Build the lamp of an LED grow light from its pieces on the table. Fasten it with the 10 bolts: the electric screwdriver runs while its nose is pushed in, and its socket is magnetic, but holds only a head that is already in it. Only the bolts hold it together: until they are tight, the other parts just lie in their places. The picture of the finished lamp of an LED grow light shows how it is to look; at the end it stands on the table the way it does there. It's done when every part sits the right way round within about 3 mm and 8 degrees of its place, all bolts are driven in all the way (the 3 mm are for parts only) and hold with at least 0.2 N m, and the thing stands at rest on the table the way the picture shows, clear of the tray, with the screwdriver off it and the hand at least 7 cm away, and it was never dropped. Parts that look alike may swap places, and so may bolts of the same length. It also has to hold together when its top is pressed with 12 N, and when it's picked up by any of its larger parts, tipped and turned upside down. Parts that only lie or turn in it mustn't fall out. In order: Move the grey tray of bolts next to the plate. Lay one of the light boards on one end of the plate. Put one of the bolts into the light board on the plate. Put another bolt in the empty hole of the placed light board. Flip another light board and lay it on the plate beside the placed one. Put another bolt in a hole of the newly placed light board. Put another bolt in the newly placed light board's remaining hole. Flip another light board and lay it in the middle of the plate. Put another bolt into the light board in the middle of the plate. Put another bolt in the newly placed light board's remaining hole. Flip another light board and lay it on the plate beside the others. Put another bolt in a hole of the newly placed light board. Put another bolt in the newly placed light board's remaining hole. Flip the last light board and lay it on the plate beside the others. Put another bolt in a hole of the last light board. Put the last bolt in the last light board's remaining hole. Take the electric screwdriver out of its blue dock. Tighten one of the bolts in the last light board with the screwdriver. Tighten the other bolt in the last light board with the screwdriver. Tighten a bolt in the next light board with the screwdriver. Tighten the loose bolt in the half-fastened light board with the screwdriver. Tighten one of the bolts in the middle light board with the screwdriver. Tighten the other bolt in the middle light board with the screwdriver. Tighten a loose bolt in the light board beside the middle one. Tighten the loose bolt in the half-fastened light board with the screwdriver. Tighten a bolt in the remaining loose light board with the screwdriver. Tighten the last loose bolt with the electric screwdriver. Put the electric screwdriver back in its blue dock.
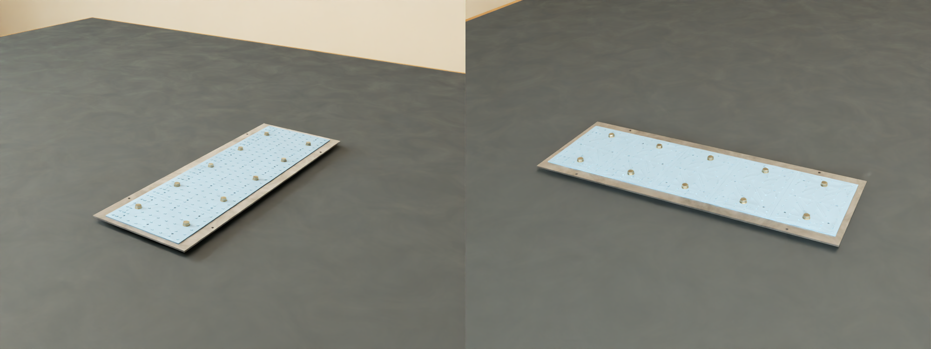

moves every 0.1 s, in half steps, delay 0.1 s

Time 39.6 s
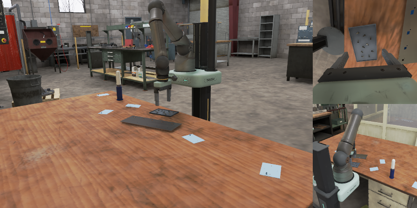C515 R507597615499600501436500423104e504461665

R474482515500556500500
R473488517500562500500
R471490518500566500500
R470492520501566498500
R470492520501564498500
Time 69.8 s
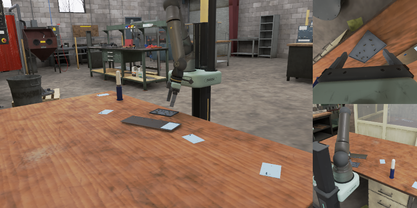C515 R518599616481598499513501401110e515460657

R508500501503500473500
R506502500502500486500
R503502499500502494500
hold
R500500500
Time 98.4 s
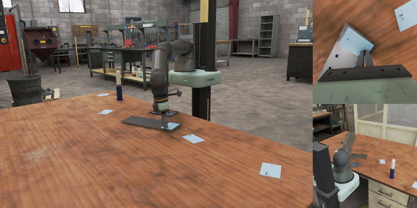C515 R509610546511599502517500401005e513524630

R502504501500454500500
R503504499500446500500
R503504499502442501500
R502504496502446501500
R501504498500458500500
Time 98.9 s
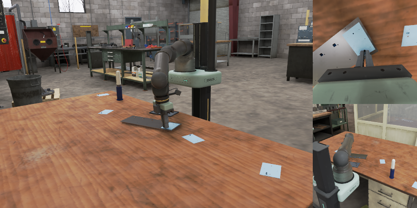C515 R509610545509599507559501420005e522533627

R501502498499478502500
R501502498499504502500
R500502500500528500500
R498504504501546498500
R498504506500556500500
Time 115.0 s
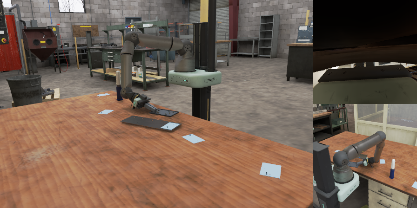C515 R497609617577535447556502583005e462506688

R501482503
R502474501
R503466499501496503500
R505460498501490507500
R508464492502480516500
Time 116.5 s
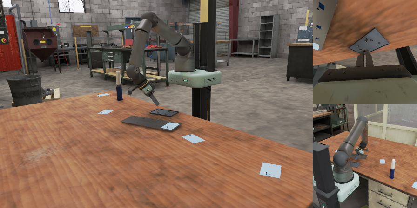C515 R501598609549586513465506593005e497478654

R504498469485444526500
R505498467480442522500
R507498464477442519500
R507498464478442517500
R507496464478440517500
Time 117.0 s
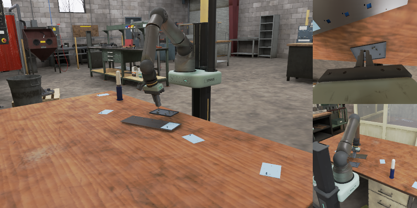C515 R502598600519597516420506559005e508473650

R509498463478440517500
R512498462479440513500
R510498461483440510500
R513500460488438508500
R514500460492436503500
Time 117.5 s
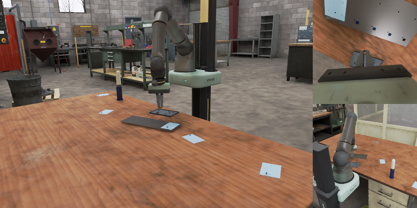C515 R505597589501600503400501503005e512472649

R514498462496436500500
R513500464498436499500
R514500460498434499500
R515500463496434498500
R517500466496436498500
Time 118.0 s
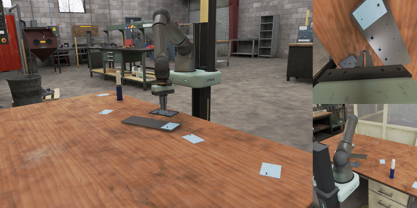C515 R508597578501600500418501443005e508479646

R516502468498436499500
R513504469499434497500
R515504469499434497500
R518504468499434497500
R519506465499434497500
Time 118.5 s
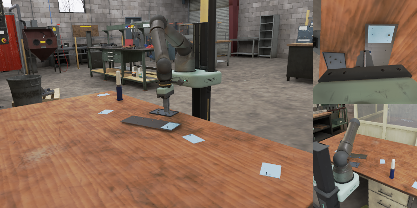C515 R513598569504600500469501405005e504488643

R517506466497436497500
R513508469497440497500
R510510472499448497500
R507516477501460498500
R505522483500474500500
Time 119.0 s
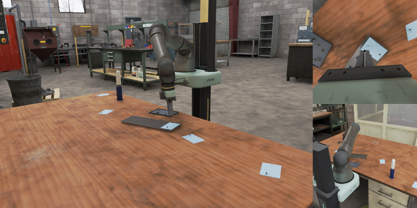C515 R516600560506600502524500403005e504500638

R502524490498486499500
R502524496
R501516498
R503510499
hold
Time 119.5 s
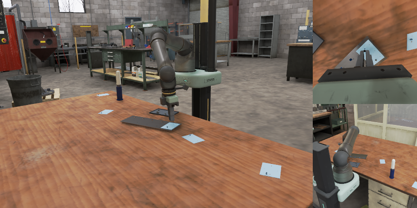C515 R517606558507600502533500406005e505504636

hold
hold
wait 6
R498502499
R498506499
R499508502
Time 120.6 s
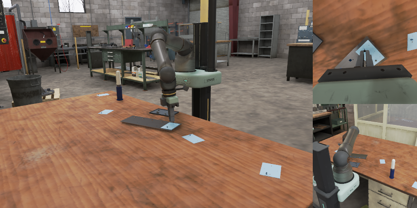C515 R517607558507600502533500406005e505505636

R500508500
R500506500
R500504500
R500504500
R500506500
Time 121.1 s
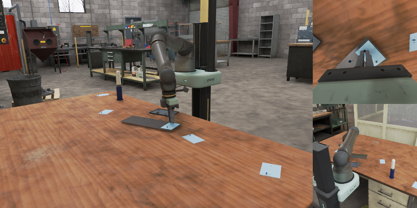C515 R517608558507600502533500406005e505506636

hold
R500504500
hold
hold
hold
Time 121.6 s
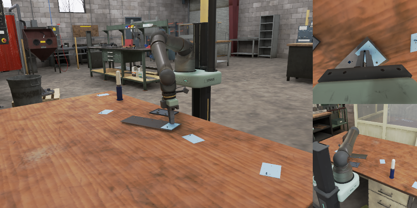C515 R517609558507600502533500406005e505506636

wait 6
R500502500
hold
R500504500
R498506499
R499506497502494501500
R501506498502482501500
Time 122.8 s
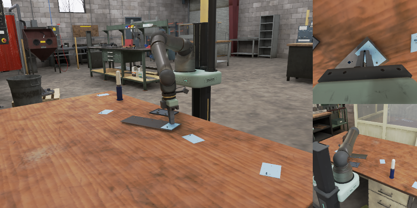C515 R517610558507600503535500406005e505508635

R503504497500468500500
R503504499500454500500e494516500
R503504499500444500500
R503504499500442500500
R503504499500446500500
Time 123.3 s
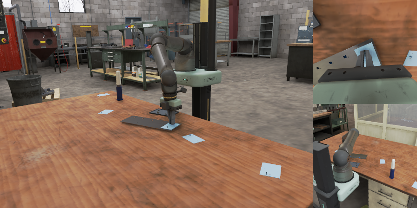C515 R517610557504600506572501430005e505511635

R503504499501458498500
R503504499500478500500
R502504501500506500500
R501504503500530500500
R500504504500546500500
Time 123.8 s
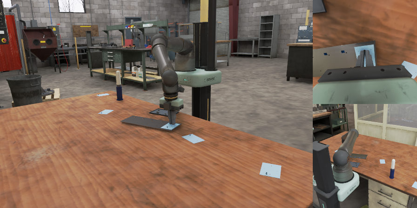C515 R517610557504600506577501436005e506511634

R500504504500556500500
R498504504501558498500
R498504504501558498500
R500502504500560500500
R502502505500560500500
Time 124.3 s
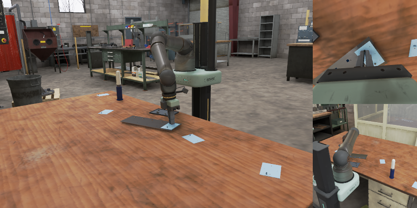C515 R517610558507600502532500405005e505507636

R501502507500558500500
R501502507501558498500
R501502507501560498500e500486506
R501502507502558501500
R502502505503558499500
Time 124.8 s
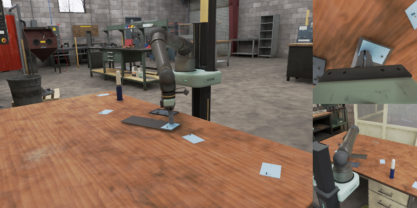C515 R517610559507600498476499403005e506502637

R503504503501558498500
R506504502500558500500
R506504502500558500500
R506504502501558498500
R504504502501558498500
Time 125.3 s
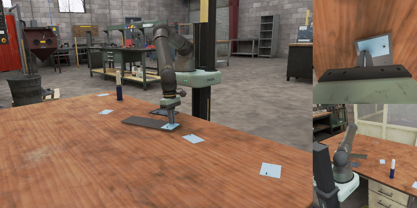C515 R518610560505600494428499431005e510496636

R504504502500558500500
R504504500500558500500
R506504500501558498500
R506504500501558498500
R506504500500558500500
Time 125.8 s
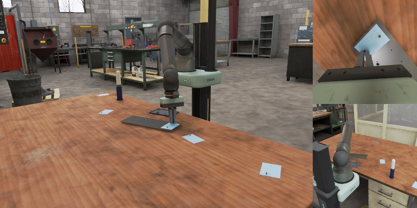C515 R519610561501600492402499481005e518492634

R504504500500552500500
R504504500501540498500
R503504499501526498500
R503502499
R501500498500502500500
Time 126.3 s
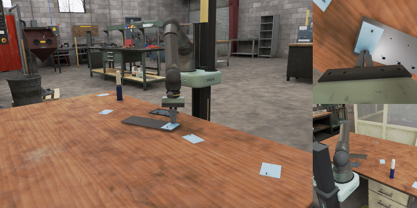C515 R519610561498600492401499513005e523490633

hold
hold
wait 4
R501500498500500500514
R501500498500500500508
hold
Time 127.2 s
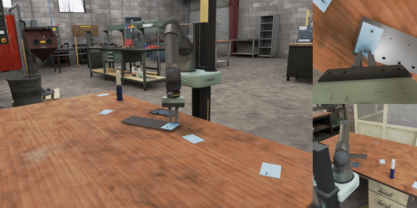C515 R520610560498600493401499513013e523490633

hold
R499498502
R501492503
R499486502
R498480499
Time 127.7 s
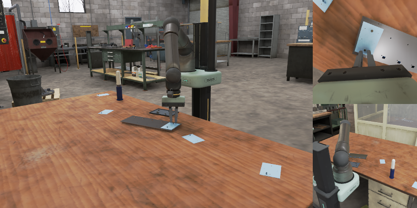C515 R520608561498600493401499513013e523489634

R498480499
R500482500
R500490500
R500496500
hold
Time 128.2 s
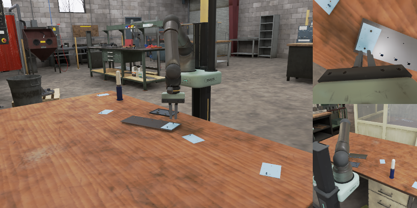C515 R520604561498600493401499513013e523487635

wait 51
B500502500
B500511500
B500523500
B500535500
B500545500
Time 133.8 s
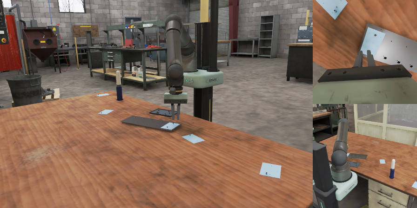C515 R525604553498600493401499513013e529487627

B500554500
B500559500
B500562500
B500561500
B499558500
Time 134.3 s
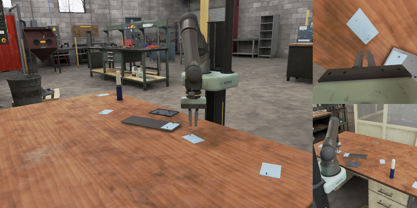C515 R545604527498600493401499513013e549487601

B499553500
B501546500
B500536500
B499524500
B500512500
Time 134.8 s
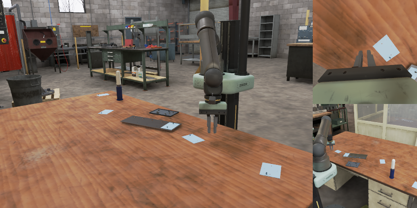C515 R559604509498600493401499513013e563487583

hold
hold
hold
hold
hold
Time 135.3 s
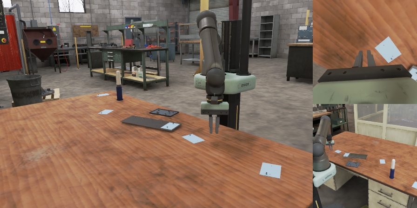C515 R559604508498600493401499513013e563487582

hold
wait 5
R500496500500500500540
R500486500500498500540
R497478501500492500540
R493474501500480500540
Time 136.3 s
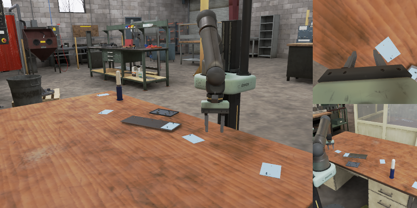C515 R559601508498600493401499511061e563485583

R487472501502466501540
R482474501503454499514
R476480501503444499500
R471484503502438501500
R472488504504436502500
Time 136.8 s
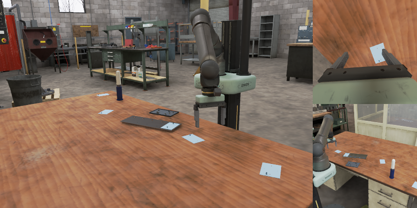C515 R553595509501600495406499465104e554484587

R472490504504434502500
R472492504502434501500
R474492506502436501500
R472492504501436503500
R471496503501434503500
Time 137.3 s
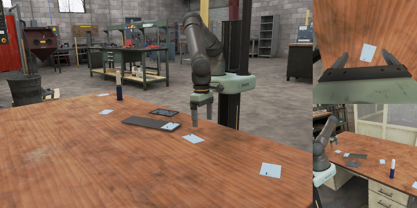C515 R545592510502600498446500416104e545488590

R471498503501434503500
R469498502501434503500
R470500500501434503500
R470502500501436503500
R470504500499438502500
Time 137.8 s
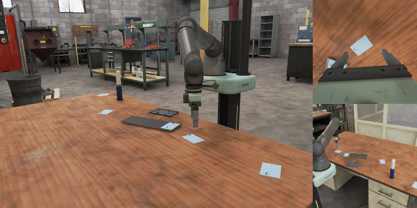C515 R537592510501600501507501400104e539493591

R473508502499440502500
R478514501499448502500
R482520501499460502500
R486528503499474502500
R495530502499488502500
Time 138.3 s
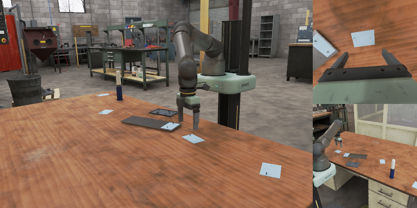C515 R531597511499600500549501413104e535498592

R499528502500496500500
R500520500
R500512500
hold
hold
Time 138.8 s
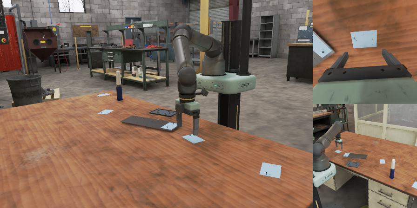C515 R531602511499600500550501414104e535501591

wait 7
R500502500500500500495
R500510500
R500520500499500502500
R500532500
R501538498
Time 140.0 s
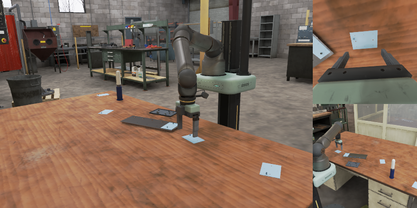C515 R531606511498600500550501414099e535503590

R499534497
R500526500497500501500
R499518502
R499510502
R500506500
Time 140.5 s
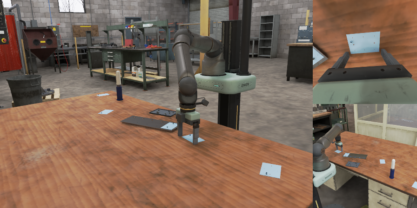C515 R531613511498600499550500414099e536507589

hold
R500502500
hold
hold
hold
hold
hold
R500504500
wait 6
R498504499
R498504499502500501496
hold
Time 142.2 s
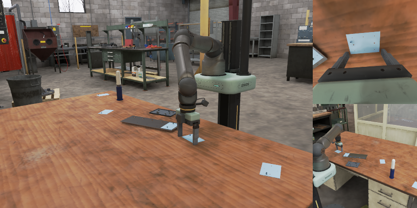C515 R531613511498600499550500414095e536508589

R499504502500500500496
hold
R499504502502502501496
hold
R498504499499500502496
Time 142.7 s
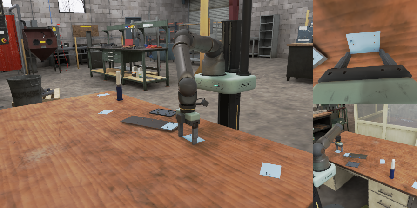C515 R531613511498600499550500413089e536508589

hold
hold
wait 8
R500504500
R500502500
R500498500e495504502
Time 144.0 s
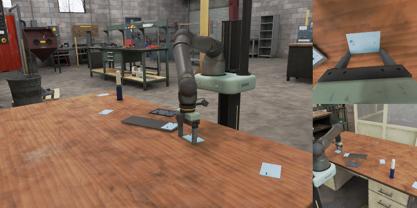C515 R531613511498600499550500413089e536507589

R500490500
R500478500
R500464500
R499456502
R501452503
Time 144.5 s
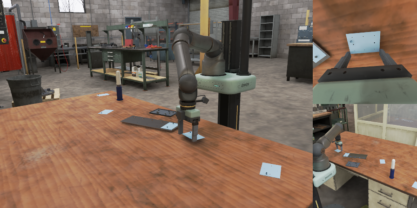C515 R530607511497600499550500413089e535503591

R504454502501500498500
R502464501
R498476499
R498488499
hold
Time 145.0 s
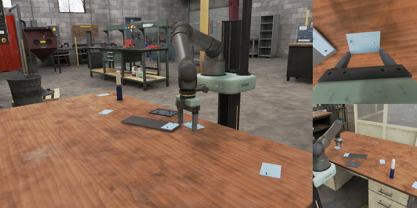C515 R531597511498600499550500413089e535498593

hold
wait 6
B500494500
B500482500
B500469500
B501457499
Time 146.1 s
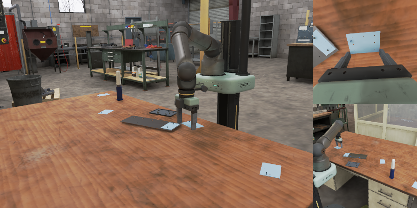C515 R528597515498600499550500413089e530498599

B501449499
B500443500
B500440500
B500440499
B500444499
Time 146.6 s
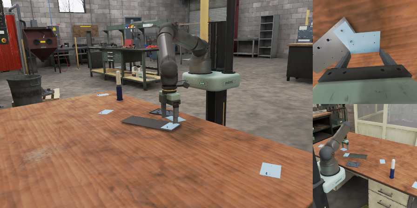C515 R509597540498600499550500413089e511498624

B500451500
B500459500
B500470500
B501483500
hold
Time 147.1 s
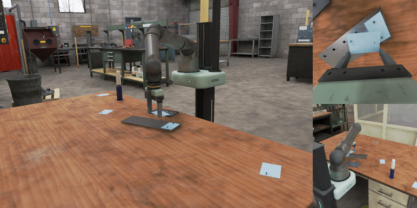C515 R494597558498600499550500413089e498498640

hold
hold
hold
hold
hold
